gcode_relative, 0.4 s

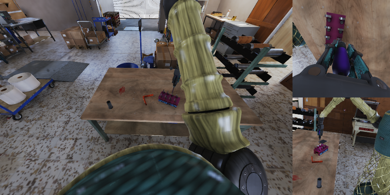R 680 -647 1027, 1 1 -100, 46 -89 -1, 29. Base. Head -27 47. Camera 121 -37 1618, 61 -31 -73, -45 -89 0

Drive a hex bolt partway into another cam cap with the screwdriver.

G91 G1 X0.9 Y-0.4 Z-1.2 A-0.2 B0.0 C-6.4 S14.6
